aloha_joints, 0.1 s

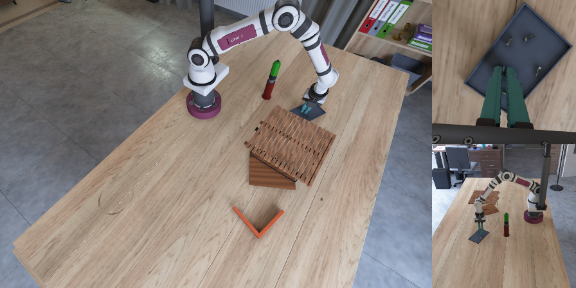R joints -24 53 85 8 46 80, 421 241 20, -3 22 -97, 99 12 0, 6. Camera 410 -489 725, -28 41 -87, 82 57 0
[-0.412, 0.929, 1.483, 0.137, 0.806, 1.392, 0.08]

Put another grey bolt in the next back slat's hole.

[-0.428, 0.965, 1.348, 0.071, 0.913, 1.424, 0.00]
